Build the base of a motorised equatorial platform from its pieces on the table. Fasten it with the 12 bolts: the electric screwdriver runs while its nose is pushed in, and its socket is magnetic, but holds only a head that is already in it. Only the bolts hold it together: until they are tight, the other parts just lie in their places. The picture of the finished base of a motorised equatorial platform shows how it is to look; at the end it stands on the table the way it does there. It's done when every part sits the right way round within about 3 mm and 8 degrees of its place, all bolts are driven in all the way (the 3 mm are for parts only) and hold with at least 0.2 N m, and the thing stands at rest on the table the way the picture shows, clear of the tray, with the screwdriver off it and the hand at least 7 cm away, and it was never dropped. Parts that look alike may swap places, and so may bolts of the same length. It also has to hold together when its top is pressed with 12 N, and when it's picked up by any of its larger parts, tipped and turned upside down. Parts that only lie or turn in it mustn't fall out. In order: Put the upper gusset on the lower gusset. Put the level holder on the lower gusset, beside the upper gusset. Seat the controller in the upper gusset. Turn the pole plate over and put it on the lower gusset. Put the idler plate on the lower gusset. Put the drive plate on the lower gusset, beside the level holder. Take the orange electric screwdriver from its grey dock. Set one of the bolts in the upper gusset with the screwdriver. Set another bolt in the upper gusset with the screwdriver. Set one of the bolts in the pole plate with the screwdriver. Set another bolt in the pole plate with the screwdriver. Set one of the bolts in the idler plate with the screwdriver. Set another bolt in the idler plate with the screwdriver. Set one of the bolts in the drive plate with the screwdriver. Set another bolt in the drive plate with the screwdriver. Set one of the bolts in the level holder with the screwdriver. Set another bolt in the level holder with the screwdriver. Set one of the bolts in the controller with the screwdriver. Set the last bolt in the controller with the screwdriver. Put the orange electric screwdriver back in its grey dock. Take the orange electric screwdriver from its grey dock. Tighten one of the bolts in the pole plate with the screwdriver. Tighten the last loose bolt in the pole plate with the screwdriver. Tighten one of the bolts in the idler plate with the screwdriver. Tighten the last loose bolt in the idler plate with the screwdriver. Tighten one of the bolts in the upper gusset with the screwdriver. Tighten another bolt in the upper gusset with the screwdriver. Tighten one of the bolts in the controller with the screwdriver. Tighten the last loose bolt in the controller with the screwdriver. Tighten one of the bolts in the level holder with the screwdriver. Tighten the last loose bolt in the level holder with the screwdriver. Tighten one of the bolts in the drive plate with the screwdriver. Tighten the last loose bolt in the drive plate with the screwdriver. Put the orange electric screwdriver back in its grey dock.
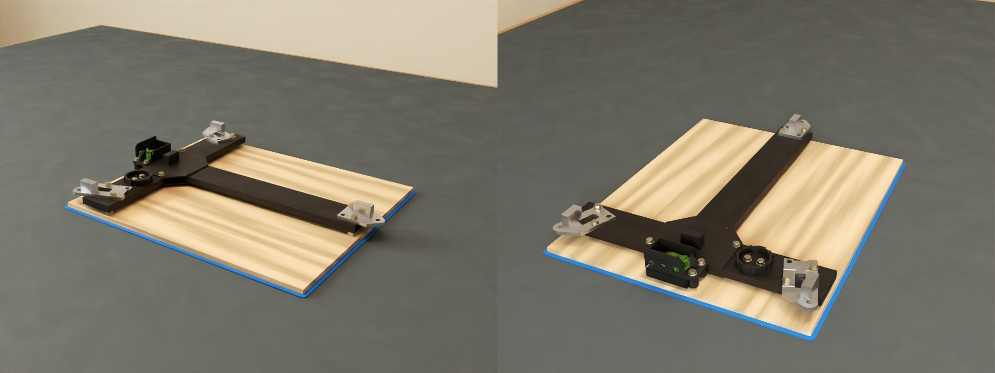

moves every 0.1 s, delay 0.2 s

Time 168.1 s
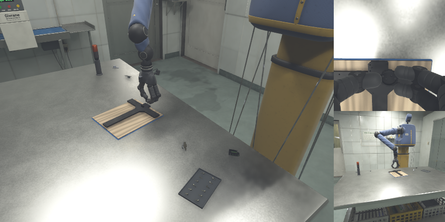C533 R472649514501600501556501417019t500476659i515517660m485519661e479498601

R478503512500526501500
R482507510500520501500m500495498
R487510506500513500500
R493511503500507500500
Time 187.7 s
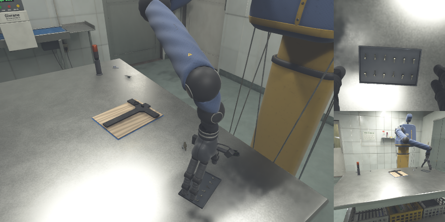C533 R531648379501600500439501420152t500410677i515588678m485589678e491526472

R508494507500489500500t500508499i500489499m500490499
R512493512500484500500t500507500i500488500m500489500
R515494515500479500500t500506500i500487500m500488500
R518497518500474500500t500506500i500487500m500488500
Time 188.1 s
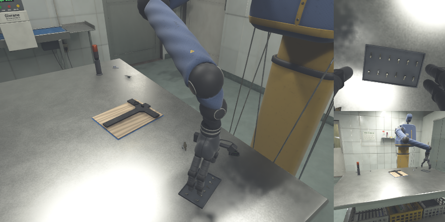C533 R533646381501600500450501413126t500424677i515572678m485573678e489524473

R520499520500470500500t500507500i500488500m500488500e495491502
R522499521500469500500t500508500i500488500m500488500
R522499521501469500500t500509500i500494500m500495500
R522500522501470500500t500509500i500495500m500495500
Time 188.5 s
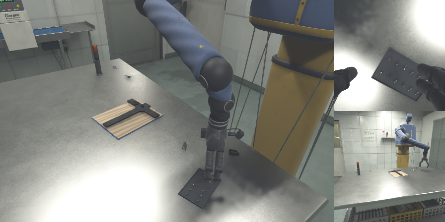C533 R541645390501600500489500401104t500432677i515557678m485559678e487521475

R522500522500470500500t500510500m500496500e497493500
R521500522500469499500t500510500
R520499522501469499500t500501500i500497500m500497500
R520498522501469500500t500503500i500495500m500494500
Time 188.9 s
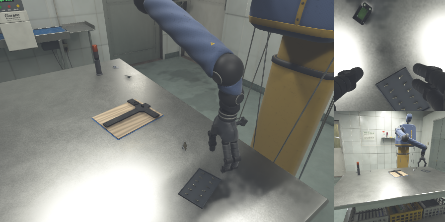C533 R551645401501600500541499409084t500445677i515551678m485552678e485517475

R521499522501469500500t500505500i500493500m500493500e499492496
R522499522501469500500i500495500
R521499521500470500500t500501500i500504500m500503500
R520498520500470500500m500505500e500493495
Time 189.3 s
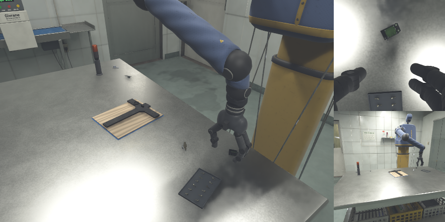C533 R560645411500600501579500438073t500449677i515545678m485545678e485514473

R520498520501472500500
R518498518501475500500
R514499515500480500500
R511499511500486499500
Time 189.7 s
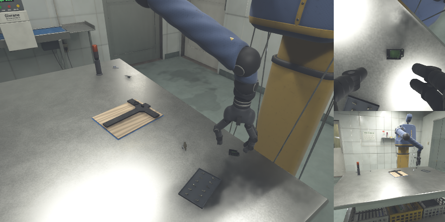C533 R567645419500600501596500473079t500448677i515550678m485550678e485512471

R508500507501491500500
R505500503
R503499500500499500500
Re498497502
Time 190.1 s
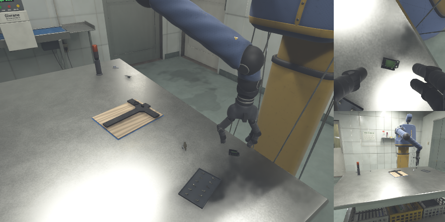C533 R571645423500600501600500492079t500448677i515550678m485550678e486512470

hold
hold
hold
hold
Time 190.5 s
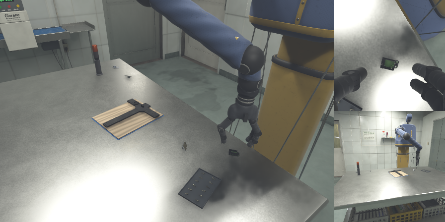C533 R571645423500600501600500492079t500448677i515550678m485550678e486511469

hold
R501499500
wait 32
Rt500502500i500498500m500498500
R500501499500503500500t500509492i500490491m500490490
R499505498500507500500t500512487i500488488m500488487
R498511497501515500500t500512485i500486484m500487484
R497517496501523500500t500511488i500490489m500490490
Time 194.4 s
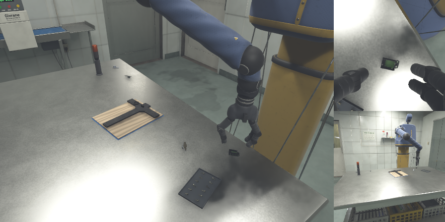C533 R571645423500600501599500489066t500454673i515543673m485543673e486511470

R498521496501527500500t500505500i500501502m500501502
R498522496501527501500t500500503i500502503m500501503e505522508
R499517497500522501500t500502500i500498499m500498498
R500511498500515500500m500495495
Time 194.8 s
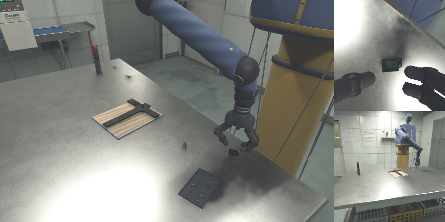C533 R569654421501600502590500456047t500466662i515535664m485535664e487519473

R501505500500508500500
R501501500t500502497i500497496m500497497
Rt500503496i500497497m500497498
Rt500501498i500498499m500499500
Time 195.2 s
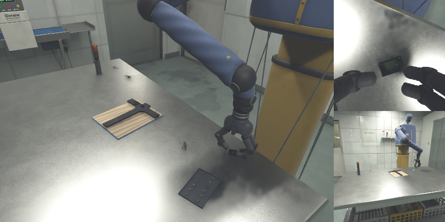C533 R569658421501600503579501439040t500468661i515531661m485531660e489525475

Rt500499500i500501501m500501501
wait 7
Rt500501500
R502501500i500499500m500499500
R502503501499499500500
R502504500
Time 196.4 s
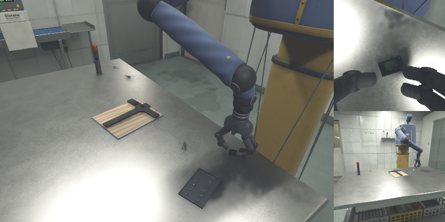C533 R569658420501600503579501439039t500469658i515530660m485530660e489525475

R501504500
R502504500
R502504500
R502504500
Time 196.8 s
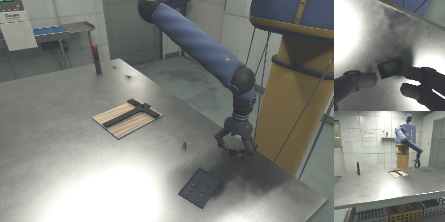C533 R569660421501600502580500440037t500469658i515529660m485529660e489527476

R501504500
R501504500
R501504500
R502504500
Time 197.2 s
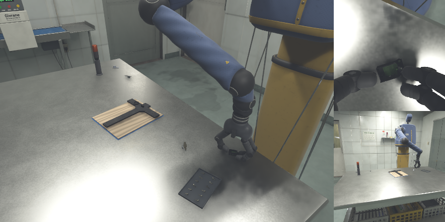C533 R569663421501600502580500440037t500469658i515529660m485529660e490528476

R502504500e501501499
hold
R501498500m500501501
Ri500501502
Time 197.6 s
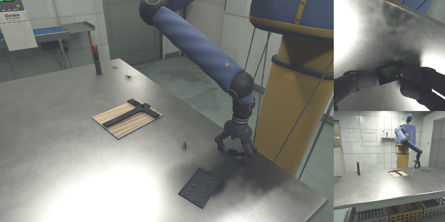C533 R570664421501600502580500440037t500469658i515529659m485529659e490529476

Ri500501501
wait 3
Rt500502500i500499500m500498500
Rt500505500i500495500m500495500
Rm500495500
Rt500499500i500501500m500495500
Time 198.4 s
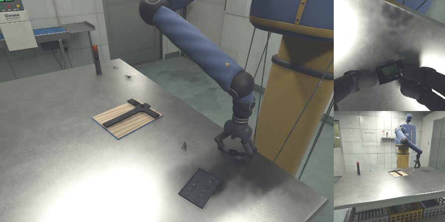C533 R570664421501600502580500440034t500471658i515528660m485528660e490529476

Rm500495500
Rt500501499i500498499m500499499
R501499500t500503499i500496499m500499499
Rt500506498i500494498m500498498
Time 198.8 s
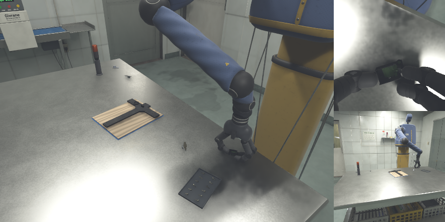C533 R569664421501600502580500440033t500470658i515529660m485522660e490529476

Ri500495499m500498499
Rm500498499
Ri500495499
Rt500504499m500498500
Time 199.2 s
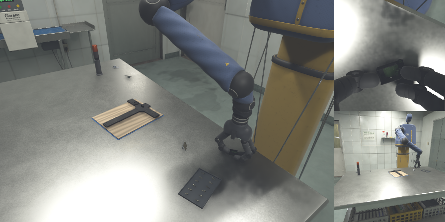C533 R569664421501600502580500440028t500474658i515527660m485521659e490529476

Ri500494499
hold
Rt500505498m500499500
Ri500493498m500499500
hold
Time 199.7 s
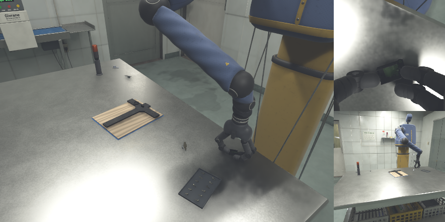C533 R569664421501600502580500440026t500474658i515526660m485519658e490529476

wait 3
R501497500
R501493500
R501490500
R501490500
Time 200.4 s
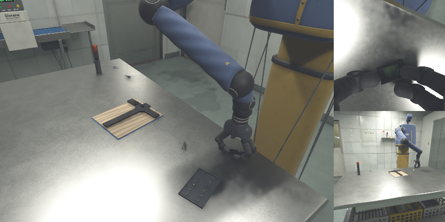C533 R569663421501600502580500440026t500474658i515526661m485518658e490528476

R501493500
hold
hold
R502499499
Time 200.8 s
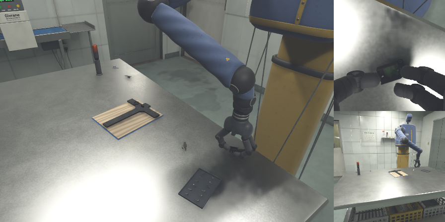C533 R569660421501600502580500440026t500474658i515526661m485518658e489527476

hold
hold
Rt500505499
hold
hold
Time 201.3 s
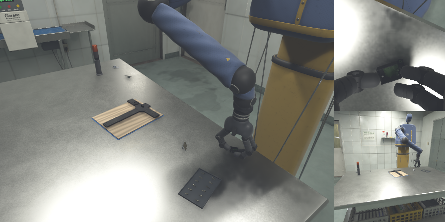C533 R570660421501600502580500440026t500474658i515527661m485518658e489527476

Rt500504498
Ri500492497
R501499500
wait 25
R501497500
R500494499
R499489500
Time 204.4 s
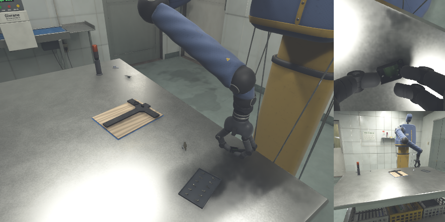C533 R569660421501600502580500440026t500474659i515527661m485518658e489526476

R499485502500499501500
R496483506500495501500
R491482512500491500500
R483484518500486500500
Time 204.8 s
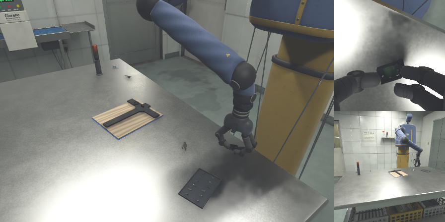C533 R569656421501600501580500440026t500474659i515527661m485518658e488524476

R477489524500481500500
R472493529499477500500
R469497533499475500500e477479538
R467500534500474500500
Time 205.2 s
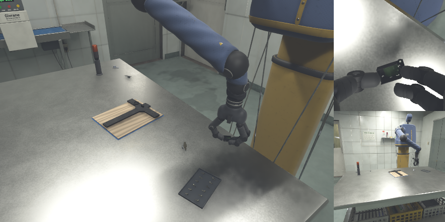C533 R560649430500600501593500462026t500474659i515527661m485518658e478515488

R468500533500474500500
R468499533500474500500e482479544
R469499534499474499500
R467499535499473499500e484478546
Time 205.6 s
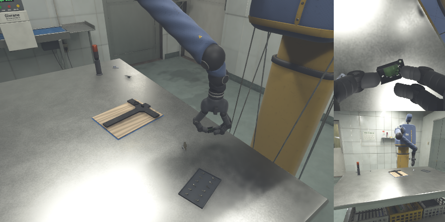C533 R547649444500600500600500496026t500474659i515526661m485518658e472508500

R466499536500473500500
R466497535500474500500
R467497534499474499500e492477547
R469499534499474499500
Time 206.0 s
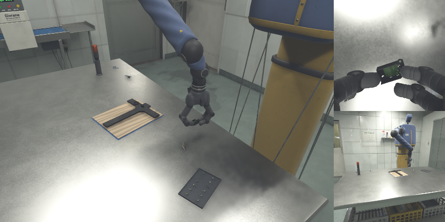C533 R532650459501600499593499536026t500474659i515526661m485518658e465499519

R469498533499474500500e499495559
R470498532500474500500e504510572
R468499534500474499500e509515575
R467499534500474499500e512512570
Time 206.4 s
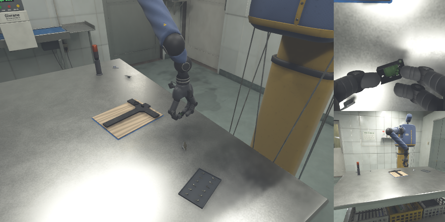C533 R517649474503600498572500570025t500474659i515526661m485518658e463492541

R467499534500473500500e514508562
R467498533500473500500e513501551
R466499534500473500500
R467499534500474500500
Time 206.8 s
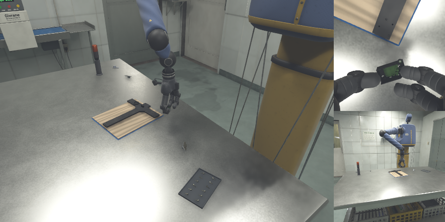C533 R502649489505600499539499592025t500474659i515526661m485518658e468496570

R468499534500474500500e509491532
R470501532500475500500i500492496e511498531
R473503531500477500500
R478505526500481500500
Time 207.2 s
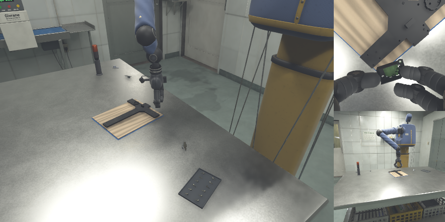C533 R487649504505600501499499600025t500474659i515526661m485518658e472493586

R483508519500485500500
R489510511501491501500
R495510505501495501500
R499508501
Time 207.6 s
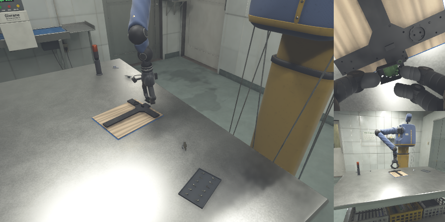C533 R476653516506600502468500595026t500474659i515526660m485518658e475492593

R501505500
R501502500
R501500499
hold
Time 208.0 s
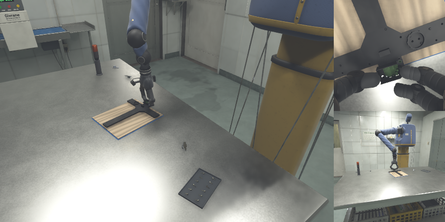C533 R475656517505600503465499594026t500474659i515526660m485518658e475494592

hold
hold
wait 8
R502499500500499499500
R501500500
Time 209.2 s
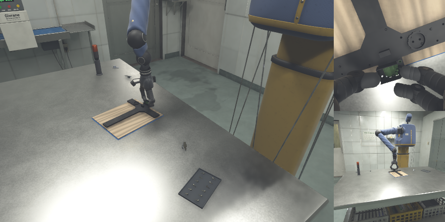C533 R475657517505600503465499594026t500474659i515526660m485518658e474494592

R500502500501499498500
R500502500
R501501500i500493497
R502500500
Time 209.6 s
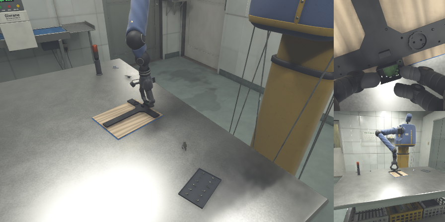C533 R475658517507600504464499593026t500474659i515526660m485518658e474494590

R501500500
R501500500
R501500500
R501501500
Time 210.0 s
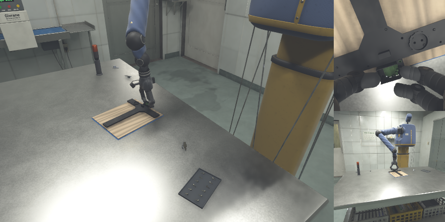C533 R475658517507600504464499593025t500474659i515526660m485518658e474495590

R501498500
Rt500505498i500494499m500499500
Rt500505498
Ri500495499
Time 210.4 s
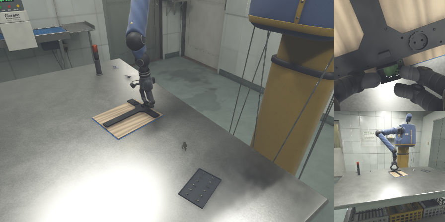C533 R475658517507600504464499593023t500476658i515523659m485518658e474495590

Rm500499500
Rt500505498m500499500
Ri500494498
Rm500499500
Ri500495498
Rt500504498
Ri500495499m500500501
Rt500503499m500501501
Ri500496499
hold
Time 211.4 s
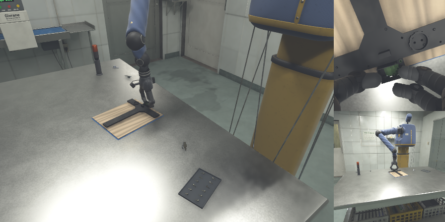C533 R475658517507600504464499593021t500476658i515523660m485516659e474495590

Ri500496499
R502500499500499500500i500497499
R502501499
Rt500502500
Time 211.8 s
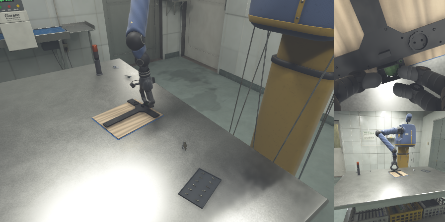C533 R475658517507600504464499593021t500476658i515522660m485517659e474495590

Ri500498500
hold
hold
Rt500501499
Rm500501501
hold
Ri500499501
Rm500501500
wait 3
Rt500502499
hold
hold
R503500499
hold
Ri500498501
R502499499m500499500
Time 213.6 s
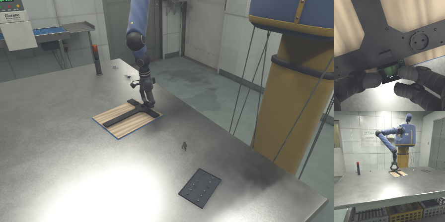C533 R475659517507600504463499593021t500477658i515522659m485518660e474495590

hold
R502500499
hold
Rm500501500
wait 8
Rt500501500i500499500
R502499499t500499500i500499500
Rt500498500i500501500m500502500
R502498500t500496500i500504500m500505500
Rt500498500i500502500m500504500
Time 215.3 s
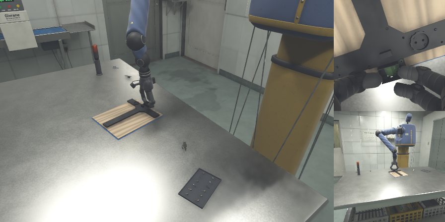C533 R475659517507600504463499593022t500476659i515523660m485518660e474495590

R501497499t500498500i500503500m500504500
R501495499t500493500i500507500m500509500
R501492499t500490500i500511502m500512500
R501487500i500508501
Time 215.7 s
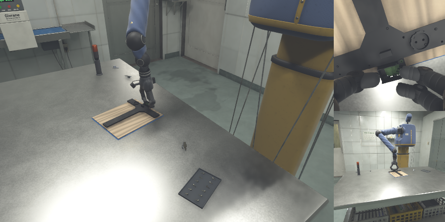C533 R475658517507600504463499593028t500474659i515525660m485523660e474495590

R502481501t500496501i500504500
R502481501t500499500
R502485500
R501491499
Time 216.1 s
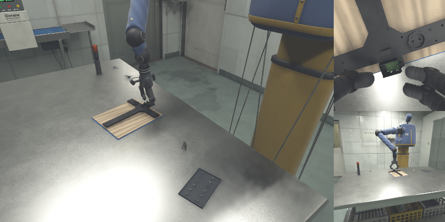C533 R475653517507600504463499593047t500464659i515534661m485534660e474492593

R501496499
hold
hold
hold
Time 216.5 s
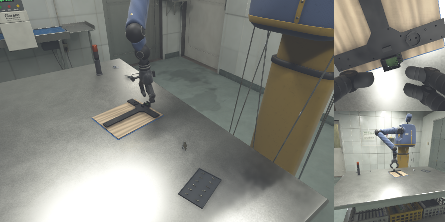C533 R475649517507600504463499593048t500464658i515534660m485534660e475490594

hold
hold
hold
hold
R501498500
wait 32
R502497499t500497507i500509513m500509513
R502495499t500488517i500515518m500515518
R504494495500502501500t500485516i500513514
